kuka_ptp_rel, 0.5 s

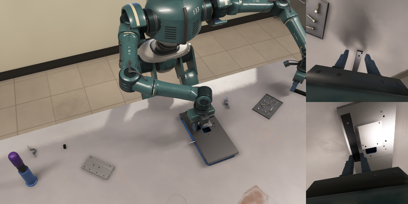R joints 81 22 -93 84 -98 83 62, 495 -74 82, -1 0 -100, -1 100 0, 20. L joints 86 78 -109 79 -86 67 -142, 411 544 40, 0 -1 -100, -61 80 0, 50. Torso joints 362. Base. Camera 1117 -523 1091, -62 23 -75, 36 93 0

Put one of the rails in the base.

R: PTP_REL {A1 -0.87, A2 -0.86, A3 -0.42, A4 -1.65, A5 -0.59, A6 -0.92, A7 -0.64}
R: GRIP(0.5)
